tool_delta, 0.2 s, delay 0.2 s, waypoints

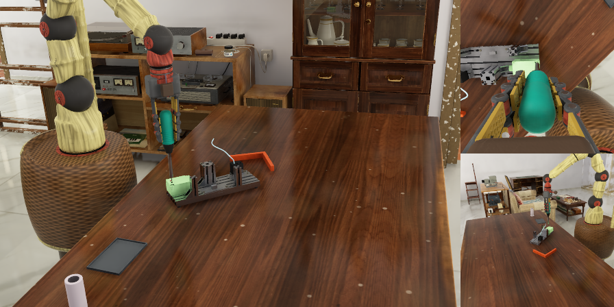R -211 579 1531, 0 100 1, -91 0 -42, 36. Base. Camera 809, -2 39 92, 100 4 0

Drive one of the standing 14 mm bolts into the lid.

R500501508500500498490 B500499500
